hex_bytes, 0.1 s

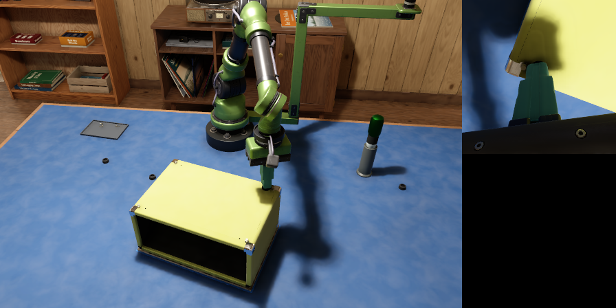R 77 644 726, 0 100 0, -98 0 -20, 0. Camera 814, -1 61 79, 100 1 0

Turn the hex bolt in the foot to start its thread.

8008007DA8008007E3FFF
